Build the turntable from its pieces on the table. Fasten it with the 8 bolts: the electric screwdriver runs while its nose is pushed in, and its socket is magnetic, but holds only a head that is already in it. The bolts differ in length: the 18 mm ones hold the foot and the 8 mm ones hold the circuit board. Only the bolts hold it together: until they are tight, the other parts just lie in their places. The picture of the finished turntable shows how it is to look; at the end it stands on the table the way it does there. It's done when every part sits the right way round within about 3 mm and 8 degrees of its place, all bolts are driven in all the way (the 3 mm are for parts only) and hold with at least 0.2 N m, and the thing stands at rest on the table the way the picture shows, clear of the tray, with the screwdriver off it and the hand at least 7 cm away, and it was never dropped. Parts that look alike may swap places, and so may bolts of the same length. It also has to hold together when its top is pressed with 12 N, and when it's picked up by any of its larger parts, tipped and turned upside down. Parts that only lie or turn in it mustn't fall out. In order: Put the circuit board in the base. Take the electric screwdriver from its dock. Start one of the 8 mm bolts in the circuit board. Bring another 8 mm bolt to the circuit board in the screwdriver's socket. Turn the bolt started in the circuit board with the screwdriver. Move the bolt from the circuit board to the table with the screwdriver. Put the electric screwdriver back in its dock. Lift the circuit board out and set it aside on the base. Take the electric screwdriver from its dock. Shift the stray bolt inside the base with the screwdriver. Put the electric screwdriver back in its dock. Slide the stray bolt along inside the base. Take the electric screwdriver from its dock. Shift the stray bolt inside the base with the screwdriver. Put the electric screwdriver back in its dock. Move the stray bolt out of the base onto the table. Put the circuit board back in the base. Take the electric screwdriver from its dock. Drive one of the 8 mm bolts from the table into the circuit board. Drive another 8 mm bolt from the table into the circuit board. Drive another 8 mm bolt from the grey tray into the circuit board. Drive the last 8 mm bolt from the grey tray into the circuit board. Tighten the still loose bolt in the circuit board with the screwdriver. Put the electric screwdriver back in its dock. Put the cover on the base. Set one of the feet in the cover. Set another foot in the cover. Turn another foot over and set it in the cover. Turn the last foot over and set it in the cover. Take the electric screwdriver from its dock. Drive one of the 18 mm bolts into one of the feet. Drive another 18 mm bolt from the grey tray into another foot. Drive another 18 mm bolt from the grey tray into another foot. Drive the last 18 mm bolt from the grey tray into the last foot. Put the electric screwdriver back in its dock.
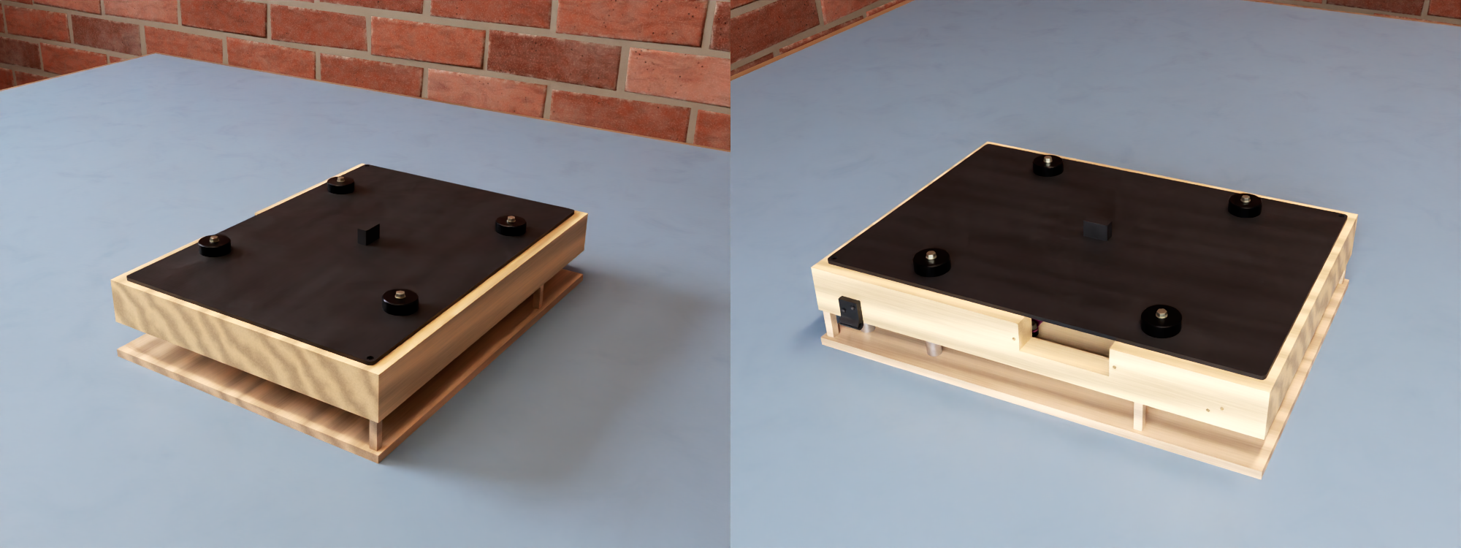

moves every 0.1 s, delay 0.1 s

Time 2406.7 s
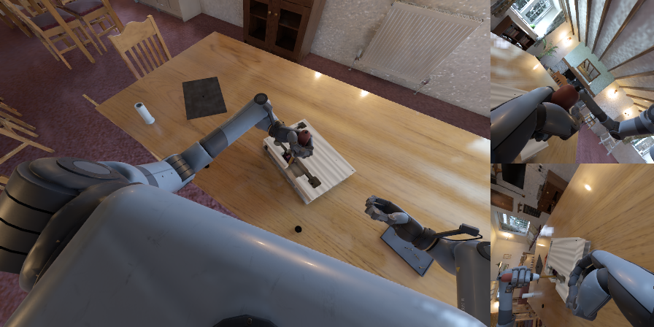C562 R595630281404495528520558579000t518540608i524550608m506544572r487541564e584599176 L545609312509502400400501492000t538441605i524463570m506464569r488468564e449609299 E521562

Li499493487m503492489r501490491
Li499493487m503492489r501490491
Li499493487m503492489r501490491
Li499493487m503492489r501490491
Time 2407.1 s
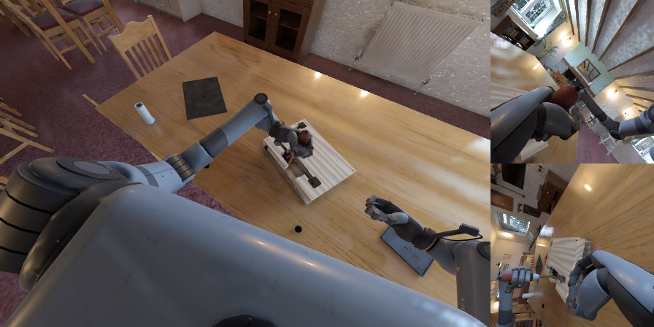C562 R595630281404495528520558579000t518540608i524550608m506544572r487541564e584599176 L545609312508502400400501492000t538441605i524463570m506464569r488468564e449609299 E521562

Li499493487m503492489r501490491
L499500500i499493487m503492489r502490491
L499498500i499493487m503492489r502490491
L499495501i499493487m503492489r502490491
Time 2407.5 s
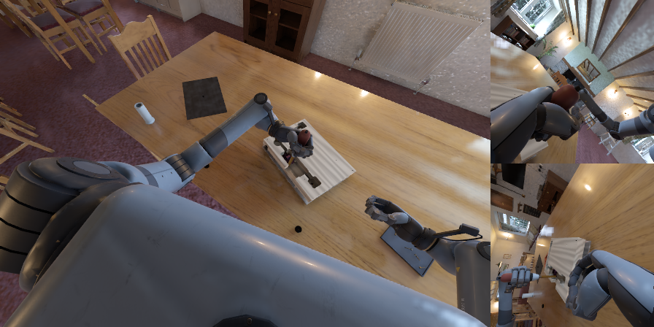C562 R595630281404495528520558579000t518540608i524550608m506544572r487541564e584599176 L545608312508501400400501492000t538441605i524463570m506464569r488468564e449608299 E521562

L499490502i499493487m503492489r502490490
L500483502i499493487m503492489r502490490
L500478501i499493487m503492489r502490490
L500473501500500500500i499493487m503492489r502490491
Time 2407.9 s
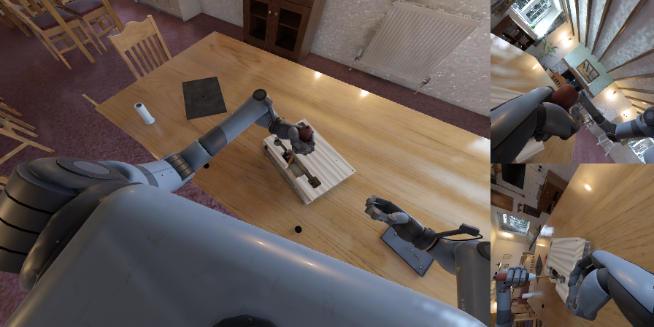C562 R595630281404495528520558579000t518540608i524550608m506544572r487541564e584599176 L545602312508499400400500492000t538441605i524463570m506464569r488468564e449608300 E521562

L500470501i499493487m503492489r502490491
L498467501500499500500i499493487m503492489r502490491
L493468502500497500500i499493487m503492489r502490491
L484475507501494500500i499493487m503492489r502490491
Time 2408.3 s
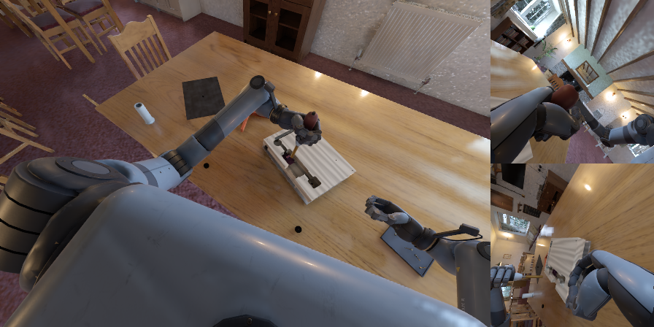C562 R594630281404495528520558579000t518540608i524550608m506544572r487541564e584599176 L544588313511499401401500489000t538441605i524463570m506464569r488468564e446607301 E521562

L474484514501491500500i499493487m503492489r502490491
L464493520500487499500i499493487m503492489r502490490
L457499524500484499500i499493487m503492489r502490490
L455499526500483500500i499493487m503492489r502490491
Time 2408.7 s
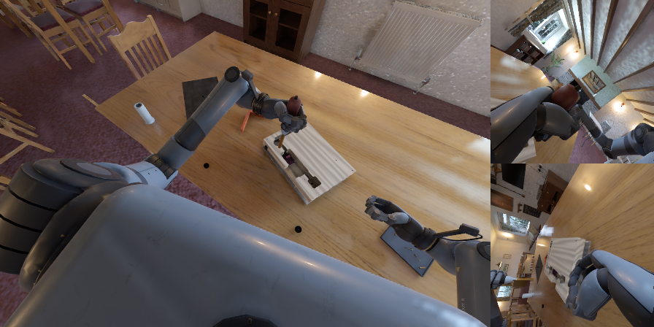C562 R595630281404495528520558579000t518540608i524550608m506544572r487541564e584599176 L529585322530499404404500470000t538441605i524463570m506464569r488468564e432608296 E521562

L455499526500483500500i499493487m503492489r502490491
L456500526500483500500i499493487m503492489r502490491
L456500525501483500500i499493487m503492489r502490491
L456498524501483500500i499493487m503492489r502490491
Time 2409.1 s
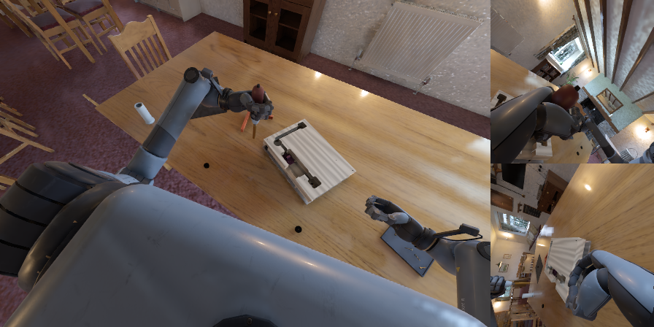C562 R595630281404495528520558579000t518540608i524550608m506544572r487541564e584599176 L510585334554499416416500446000t538441605i524463570m506464569r488468564e419607285 E521562

L456497523500483500500i499493487m503492489r502490491
L457499522500484500500i499493487m503492489r502490491
L457501522500484500500i499493487m503492489r502490491e483496480
L458500523501483500500i499493487m503492489r502490491
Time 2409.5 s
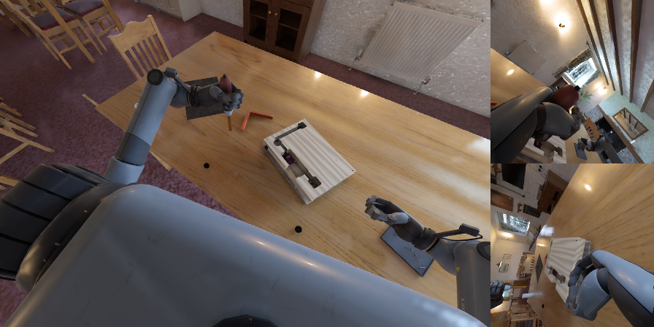C562 R595630281404495528520558579000t518540608i524550608m506544572r487541564e584599176 L491584344574499433433500426000t538441605i524463570m506464569r488468564e410606275 E521562

L459499524501483500500i499493487m503492489r502490491
L458499523500483500500i499493487m503492489r502490491
L456499523500483500500i499493487m503492489r502490491
L456500523501483500500i499493487m503492489r502490491
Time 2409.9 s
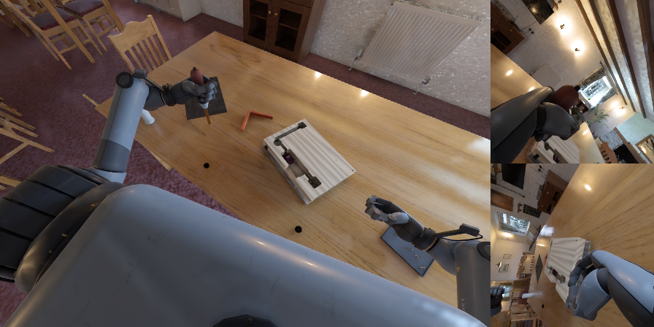C562 R595630281404495528520558579000t518540608i524550608m506544572r487541564e584599176 L472584356589499455455500411000t538441605i524463570m506464569r488468564e406605268 E521562

L457500523501483500500i499493487m503492489r502490491
L458500523500483500500i499493487m503492489r502490491
L458499524500483500500i499493487m503492489r502490491e493496493
L458498524500483500500i499493487m503492489r502490491
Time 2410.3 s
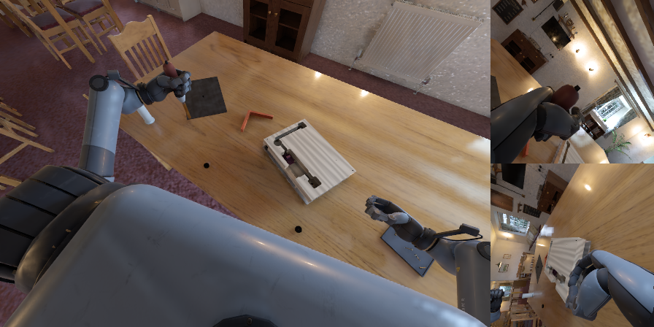C562 R595630281404495528520558579000t518540608i524550608m506544572r487541564e584599176 L453584367598499480480501402000t538441605i524463570m506464569r488468564e404604264 E521562

L459497525500482501500i499493487m503492489r502490491
L459499525500482501500i499493487m503492489r502490491
L459500525500483500500i499493487m503492489r502490491
L459499524500483500500i499493487m503492489r502490491
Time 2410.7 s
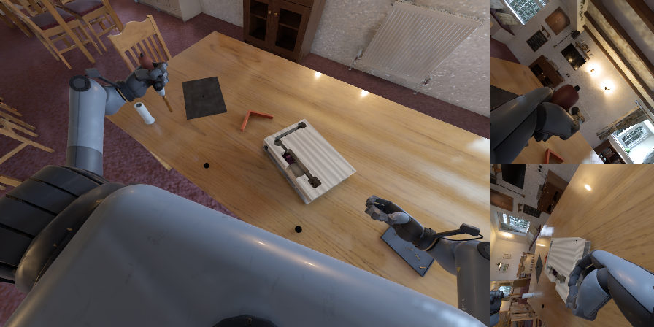C562 R595630281404495528520558579000t518540608i524550608m506544572r487541564e584599176 L434584379600499506506501400000t538441605i524463570m506464569r488468564e403603264 E521562

L459499524500482501500i499493487m503492489r502490491
L460500525500482501500i499493487m503492489r502490491
L462500526500482500500i499493487m503492489r502490491e496495506
L462500527500482500500i499493487m503492489r502490491
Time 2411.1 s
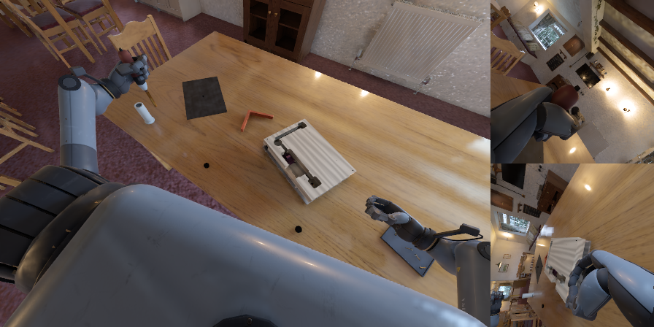C562 R595630281404495528520558579000t518540608i524550608m506544572r487541564e584599176 L416584391595498532532501405000t538441605i524463570m506464569r488468564e402602266 E521562

L462501526500482501500i499493487m503492489r502490491
L462501524500482501500i499493487m503492489r502490491
L463500521500483501500i499493487m503492489r502490491
L469501517500486501500i499493487m503492489r502490491
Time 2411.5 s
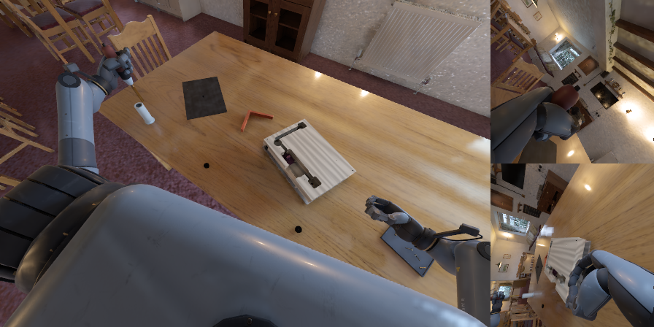C562 R595630281404495528520558579000t518540608i524550608m506544572r487541564e584599176 L398585402583498556556501417000t538441605i524463570m506464569r488468564e401600271 E521562

L477502513500489500500i499493487m503492489r502490491
L488504507499494500500i499493487m503492489r502490491
L496503502i499493487m503492489r502490491
L500502500500499501500i499493487m503492489r502490491
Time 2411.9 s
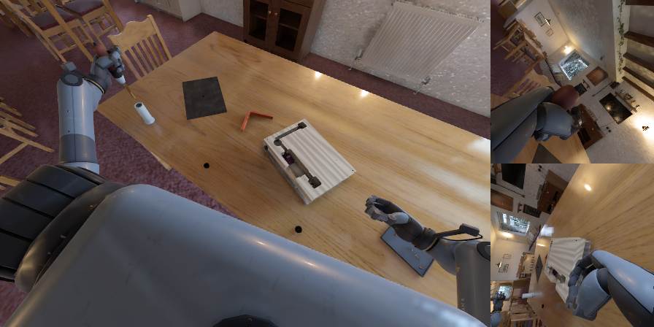C562 R595630281404495528520558579000t518540608i524550608m506544572r487541564e584599176 L391586405577498563563500423000t538441605i524463570m506464569r488468564e401600273 E521562

L501500500500499501500i499493487m503492489r502490491
L501499500i499493487m503492489r502490491
L500499500499500501500i499493487m503492489r502490491
Li499493487m503492489r502490491
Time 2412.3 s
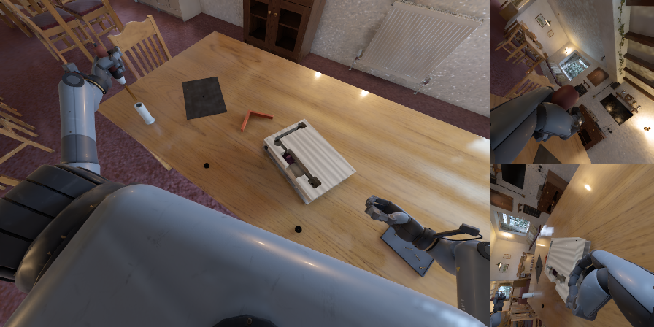C562 R595630281404495528520558579000t518540608i524550608m506544572r487541564e584599176 L391586406577499564564501423000t538441605i524463570m506464569r488468564e401600273 E521562

Li499493487m503492489r502490491
Li499493487m503492489r502490491
Li499493487m503492489r502490491
Li499493487m503492489r502490491
Li499493487m503492489r502490491
Li499493487m503492489r502490491
Li499493487m503492489r502490491
Li499493487m503492489r502490491
Li499493487m503492489r502490491
Li499493487m503492489r502490491
Li499493487m503492489r502490491
Li499493487m503492489r502490491
Li499493487m503492489r502490491
Li499493487m503492489r502490491
Li499493487m503492489r502490491
Li499493487m503492489r502490491
Li499493487m503492489r502490491
Li499492487m503492489r502490491
Li499492487m503492489r502490491
Li499493487m503492489r502490491
L500501499i499493487m503492489r502490491
L500505498499500501500i499493487m503492489r502490491
L499511498i499493487m503492489r502490491
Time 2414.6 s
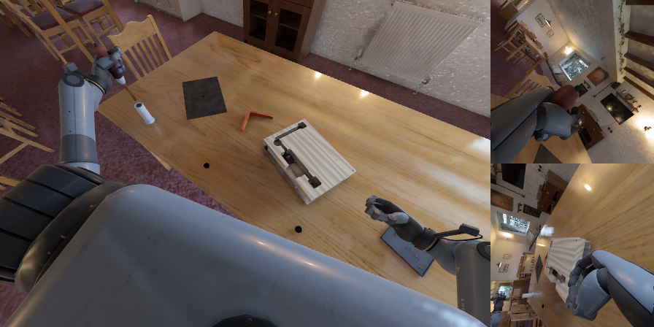C562 R595630281404495528520558579000t518540608i524550608m506544572r487541564e584599176 L391587406577499564564501423000t538441605i524463570m506464569r488468564e401600273 E521562

L499516499i499493487m503492489r502490491
L500522499i499493487m503492489r502490491
L501526499i499493487m503492489r502490491
L501528498i499493487m503492489r502490491
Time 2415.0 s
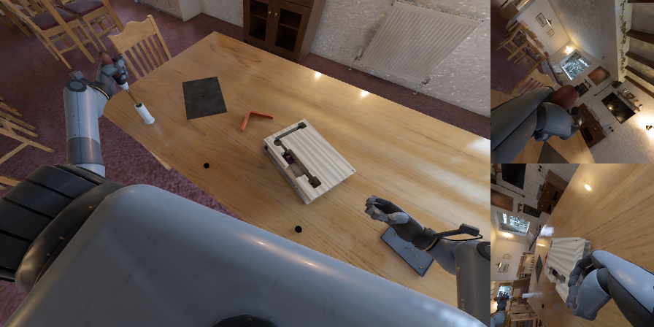C562 R595630281404495528520558579000t518540608i524550608m506544572r487541564e584599176 L391596405577499564564501423000t538441605i524463570m506464569r488468564e406603274 E521562

L500529498i499493487m503492489r502490491
L500528498i499492487m503492489r502490491
L501525499i499492487m503492489r502490491
L500519500i499493487m503492489r502490491
